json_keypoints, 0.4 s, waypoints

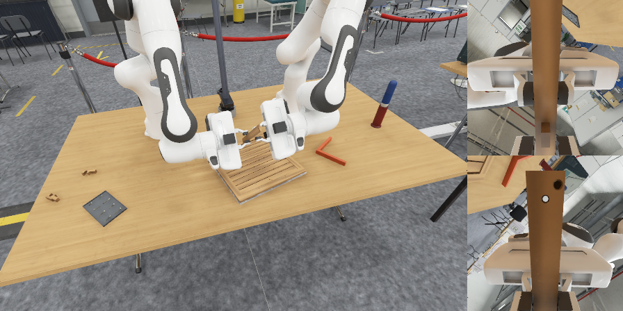R 517 -35 974, -1 100 -1, -70 0 71, 20. L 541 2 1000, 3 -100 -1, 70 3 -71, 19. Camera 1155 -205 1467, -74 14 -65, 23 97 -5
{"right": {"points": [517.8, -154.6, 975.1, 531.2, -34.7, 959.9, 503.1, -34.6, 988.2]}, "left": {"points": [537.7, 121.6, 1001.4, 555.0, 2.3, 985.7, 527.7, 1.0, 1013.6]}}

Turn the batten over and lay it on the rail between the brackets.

{"right": {"points": [517.8, -154.5, 975.2, 524.2, -34.5, 967.0, 510.1, -34.5, 981.2]}, "left": {"points": [536.2, 111.4, 1001.3, 555.0, -7.5, 984.5, 527.7, -9.4, 1012.3]}}
